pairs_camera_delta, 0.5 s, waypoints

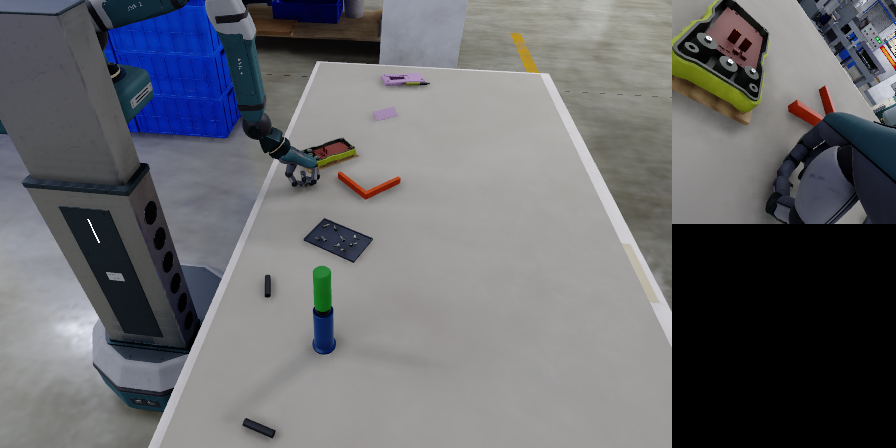R -90 -106 1323, 2 82 58, 100 -7 7, 0, tips 18 38 106, 19 52 108, 7 45 66. Base. Camera 1551, 0 -75 -66

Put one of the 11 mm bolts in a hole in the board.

position x=-7 y=+2 z=-3 rotation rx=-6.5 ry=-5.7 rz=-6.1 thumb thumb_x=+1 thumb_y=+2 thumb_z=-2 index index_x=+0 index_y=-3 index_z=-2 middle middle_x=+0 middle_y=+0 middle_z=+0 | base forward=+0 left=+0 turn_left=+0.0
